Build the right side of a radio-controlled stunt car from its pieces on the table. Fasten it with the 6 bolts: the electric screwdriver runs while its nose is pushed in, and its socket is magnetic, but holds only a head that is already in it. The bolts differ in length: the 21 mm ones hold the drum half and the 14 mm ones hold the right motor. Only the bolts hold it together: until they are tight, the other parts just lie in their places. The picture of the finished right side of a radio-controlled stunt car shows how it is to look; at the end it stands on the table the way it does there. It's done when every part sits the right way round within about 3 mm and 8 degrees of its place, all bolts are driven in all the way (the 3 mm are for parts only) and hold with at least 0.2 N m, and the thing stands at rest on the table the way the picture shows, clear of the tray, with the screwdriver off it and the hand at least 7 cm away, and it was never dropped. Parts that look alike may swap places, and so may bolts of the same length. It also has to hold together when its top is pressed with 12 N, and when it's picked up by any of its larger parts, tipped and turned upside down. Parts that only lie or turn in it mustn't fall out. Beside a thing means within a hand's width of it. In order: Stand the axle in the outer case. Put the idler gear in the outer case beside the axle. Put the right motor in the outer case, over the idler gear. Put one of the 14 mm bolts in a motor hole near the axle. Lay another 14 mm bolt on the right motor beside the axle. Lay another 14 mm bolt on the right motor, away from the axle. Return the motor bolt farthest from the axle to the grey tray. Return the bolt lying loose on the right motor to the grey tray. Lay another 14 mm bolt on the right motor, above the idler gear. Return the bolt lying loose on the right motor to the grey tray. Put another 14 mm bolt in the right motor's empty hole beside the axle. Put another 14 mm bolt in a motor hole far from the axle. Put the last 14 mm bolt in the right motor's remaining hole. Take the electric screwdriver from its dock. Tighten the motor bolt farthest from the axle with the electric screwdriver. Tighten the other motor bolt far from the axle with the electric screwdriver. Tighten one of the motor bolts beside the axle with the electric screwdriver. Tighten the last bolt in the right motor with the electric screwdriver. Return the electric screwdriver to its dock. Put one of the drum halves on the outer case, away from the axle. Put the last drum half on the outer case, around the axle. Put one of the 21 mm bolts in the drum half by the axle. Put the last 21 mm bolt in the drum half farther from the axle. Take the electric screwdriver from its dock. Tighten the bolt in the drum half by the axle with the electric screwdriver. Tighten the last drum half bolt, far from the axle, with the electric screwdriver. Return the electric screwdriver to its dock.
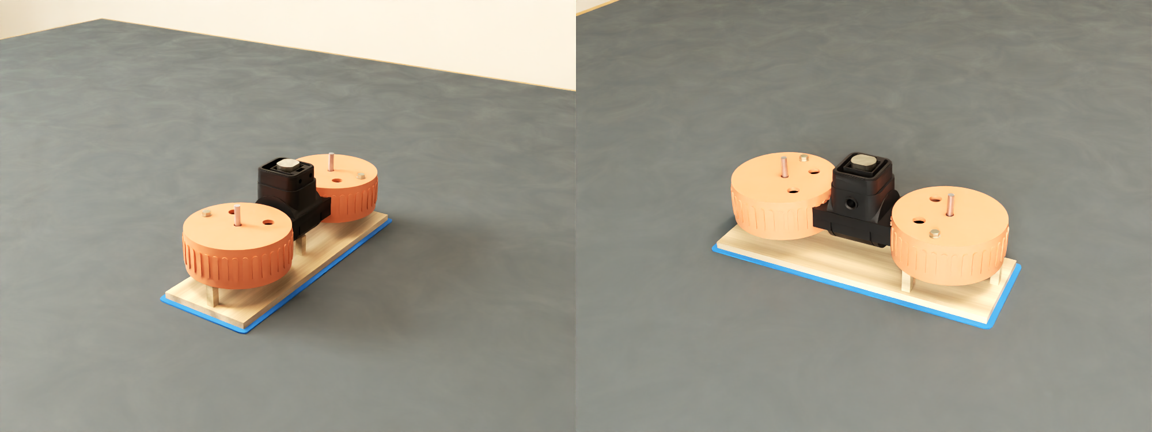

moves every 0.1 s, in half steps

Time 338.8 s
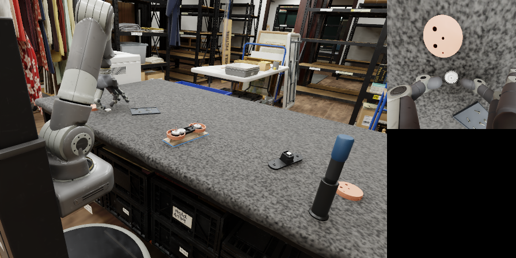C524 R394603542500600499539501592038t500468658i530625657m500530660r470624657e421498455

R503520499
R501514498
R501508498
R500506500
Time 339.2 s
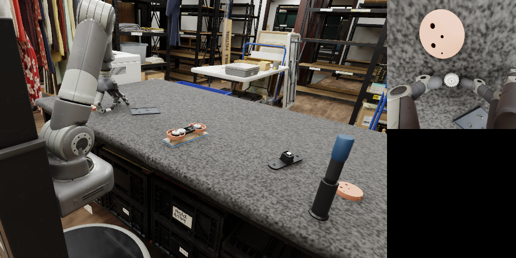C524 R394607542500600499539501592038t500468658i530625657m500530660r470624657e421499456

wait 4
Rm500501501
Rt500501500m500498500
Rt500506498i500497503m500491497r500496503
Rt500510496i500493506m500484494r500494505
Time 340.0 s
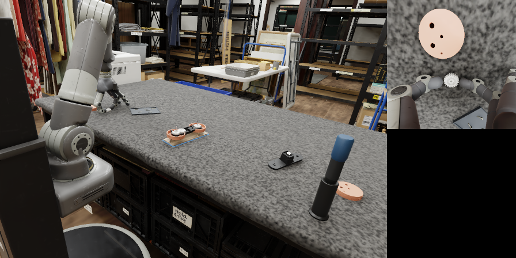C524 R394607542500600500539501592030t500471657i530623658m500524658r470622658e421499456

Rt500511496i500491508m500484493r500492506
Rt500508498i500492506m500491497r500492506
Rt500507498i500492507m500492498r500492506
Rt500508497m500490497
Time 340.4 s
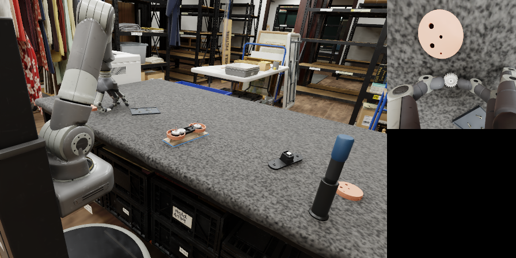C524 R394606543500600501539499592025t500474657i530617664m500522658r470616663e421499456

Rt500509497i500495504m500489496r500493505
Rt500508497i500493505r500492505
Rt500509497m500487495r500492505
Rt500510496i500495504m500486494
Rt500511495i500495504m500485493
Rm500484492r500494504
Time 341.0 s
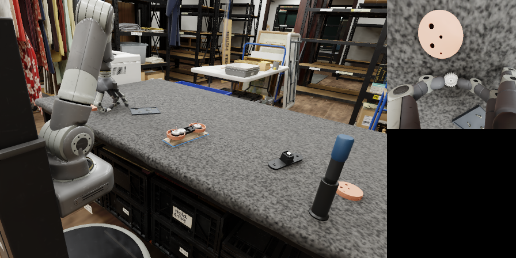C524 R394606543500600501539499592024t500474658i530615665m500522659r470613665e421499456

Rt500512495m500483492
Ri500495504m500482491r500493504
Rm500483492r500492505
Ri500494504
Rt500511495m500484492
hold
Ri500493505
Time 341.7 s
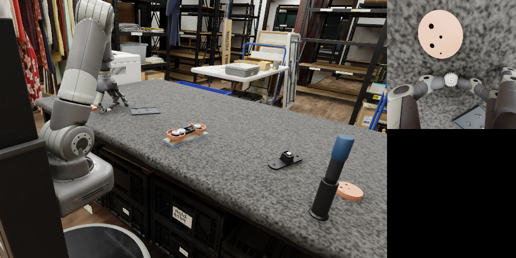C524 R394606543501600502539498592024t500474658i530614666m500522659r470611666e421498455

Rt500510495m500485492r500492505
Ri500494504m500485493
hold
Rt500510496
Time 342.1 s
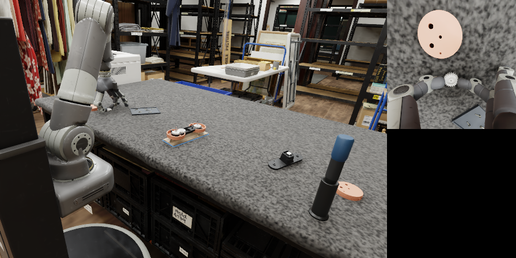C524 R394606543501600502539498592024t500474658i530611668m500522659r470610667e421498455

Rr500492505
hold
hold
Rm500486493r500492505
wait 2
Rt500509495
hold
Rt500509496
Rr500492505
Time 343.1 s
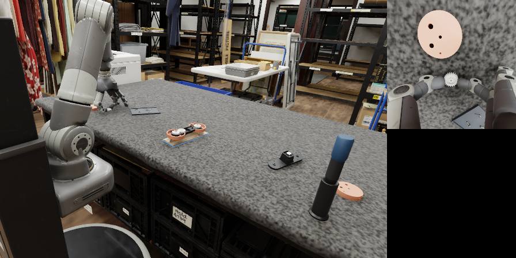C524 R394606543501600503539497592024t500475658i530611668m500522659r470609668e421498455

hold
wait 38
R498508495
R498506495
R498504495
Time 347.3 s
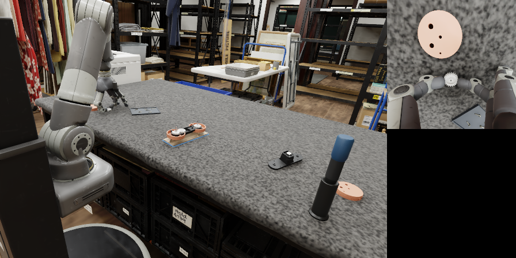C524 R394606543501600502539497592024t500474658i530610669m500522659r470609669e421498455

R499498493494502503500r500492505
R502490492r500492505
R510480490495506502500r500492505
R521470486496510500500m500487494r500492504
